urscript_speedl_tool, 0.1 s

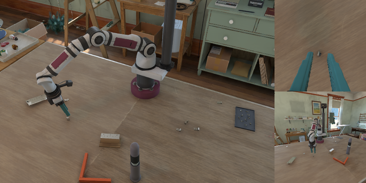R -360 887 849, 16 98 14, 46 5 -89, 29. Camera 1718, -1 67 75, 100 1 0

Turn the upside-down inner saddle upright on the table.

speedl(in_tool([0.003, -0.013, 0.001, -0.48, -0.32, -1.23]), a=5)
rq_move(162)
